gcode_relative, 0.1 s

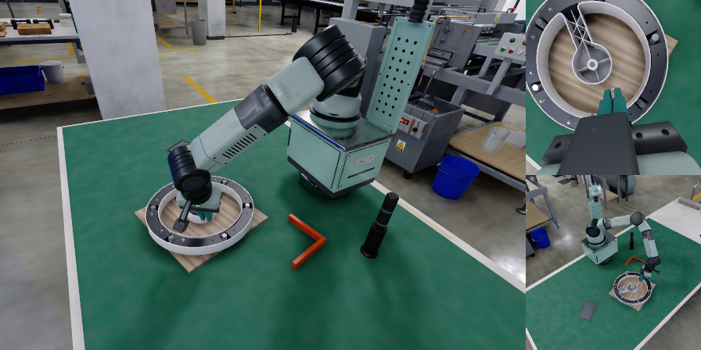R 471 38 81, -24 -31 -92, -80 60 1, 6. Camera 659 572 616, -45 -68 -58, -85 52 6

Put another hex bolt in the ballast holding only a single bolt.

G91 G1 X3.9 Y15.8 Z-1.8 A-1.9 B1.4 C0.6 S0.1
